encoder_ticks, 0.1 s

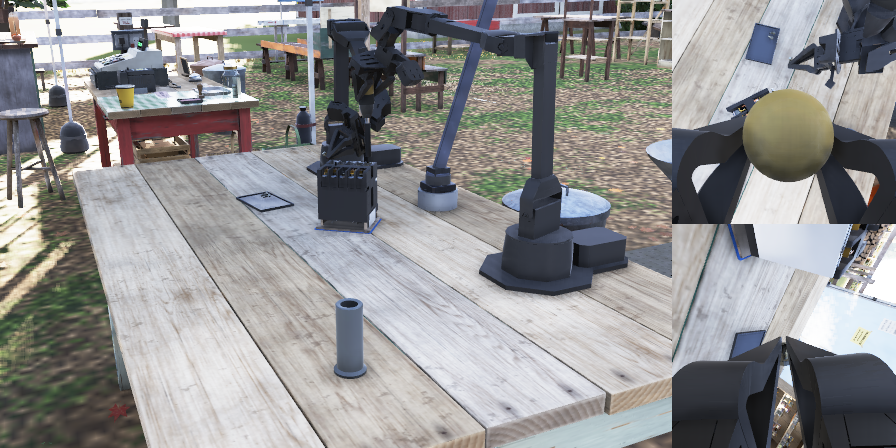R joints 88 3 126 -73 60 7, 242 -122 135, 84 20 -50, 36 49 80, 4. L joints 71 3 78 1 70 0, 212 27 296, 15 -47 -87, -94 -33 1, 35. Camera 897 1484 525, -36 -88 -31, -92 39 -2
3049,2077,3483,1212,2734,2129,4,2854,2077,2938,2056,2844,2049,35

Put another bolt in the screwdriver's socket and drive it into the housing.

3096,2073,3505,1142,2735,1987,0,2854,2077,2938,2056,2844,2049,25
